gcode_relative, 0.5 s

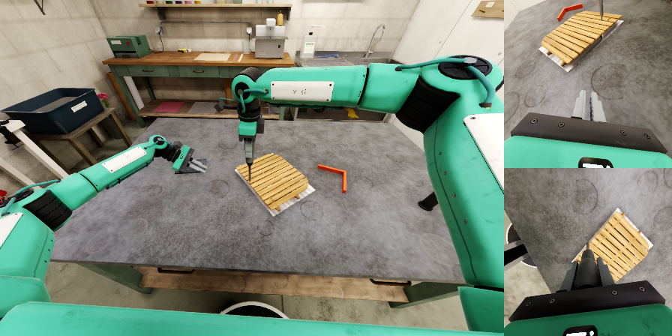R 594 37 246, 1 0 -100, 100 -7 1, 34. L 678 256 63, 2 -80 -60, -89 26 -37, 9. Base. Camera 139 6 599, 72 4 -69, 5 -100 0

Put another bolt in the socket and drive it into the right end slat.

T1 G91 G1 X-50.1 Y-88.2 Z-20.7 A0.0 B0.0 C0.0 S24.5
T2 G91 G1 X27.3 Y66.1 Z-7.1 A31.8 B-10.5 C-26.0 S9.7
